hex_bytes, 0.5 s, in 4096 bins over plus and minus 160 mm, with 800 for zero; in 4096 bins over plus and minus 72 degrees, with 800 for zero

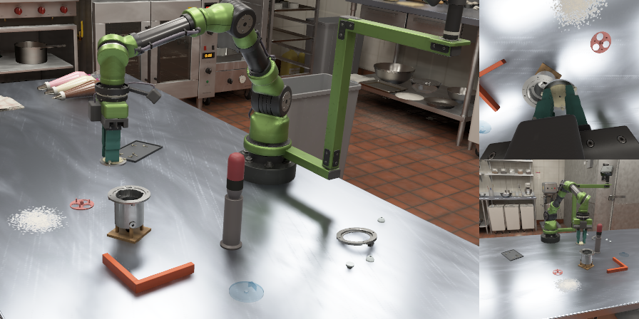R -246 483 1240, -3 100 0, -39 -1 92, 21. Camera 657, 2 36 93, 100 -6 0

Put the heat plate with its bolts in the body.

8555D87668067FF832C15
